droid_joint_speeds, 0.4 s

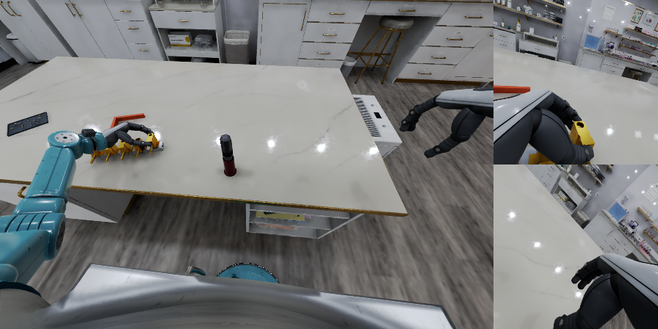R joints 75 84 -46 128 79 -75 34, 448 -340 273, 0 0 -100, 99 17 0, 60, tips 15 9 125, 21 84 126, 4 84 125. L joints 30 41 7 60 93 -62 -5, 574 432 63, 20 -80 -57, -97 -25 2, 37, tips 15 -19 124, 21 -71 126, 4 -72 125. Torso joints 250. Base. Camera 163 7 533, 57 6 -82, 10 -100 0

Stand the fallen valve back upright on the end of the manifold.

[0.00, 0.00, 0.00, 0.00, 0.00, 0.00, 0.00, 0.37, 0.000, 0.000, 0.000, 0.000, 0.000, 0.000, 0.000, 0.000, 0.000, -0.06, -0.01, 0.02, 0.04, -0.01, 0.05, -0.01, 0.77, 0.000, 0.000, 0.000, 0.000, 0.000, 0.000, 0.000, 0.000, 0.000, 0.000, 0.000, 0.000, 0.000]
